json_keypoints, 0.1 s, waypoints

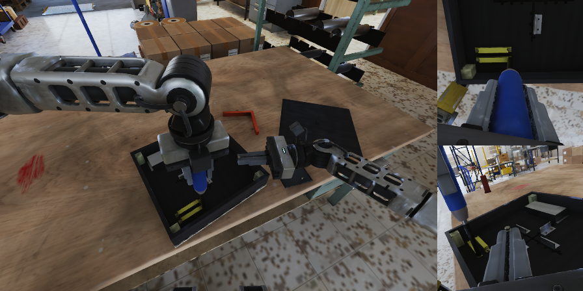R 419 -69 879, 0 100 -10, 100 0 0, 2. L 331 38 939, 0 0 -100, 34 -94 0, 31. Base. Head -1 48. Camera 118 -1 1272, 67 -1 -75, -1 -100 0
{"right": {"points": [418.8, -188.0, 890.7, 407.9, -68.5, 878.9, 429.8, -68.6, 878.8]}, "left": {"points": [330.9, 37.3, 1059.2, 339.6, 13.7, 939.1, 322.4, 61.9, 939.3]}, "base": [0.0, 0.0, 0.000], "head": [-0.014, 0.842]}

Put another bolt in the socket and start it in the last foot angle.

{"right": {"points": [418.7, -188.0, 891.8, 409.0, -68.7, 879.0, 429.0, -68.8, 878.6]}, "left": {"points": [331.6, 37.4, 1073.4, 334.6, 28.2, 953.4, 327.7, 47.5, 953.5]}, "head": [-0.027, 0.843]}
